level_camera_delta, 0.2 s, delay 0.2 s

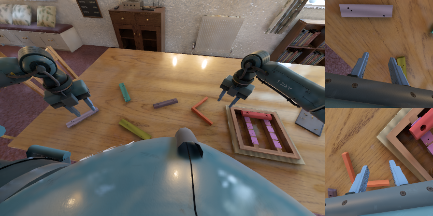R 311 407 347, -1 100 -1, 72 1 -69, 46. L -315 357 259, 0 100 0, 85 0 52, 46. Base. Camera 489, 0 80 60, 100 0 0

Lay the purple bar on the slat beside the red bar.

R451504519502432500500 L500500500
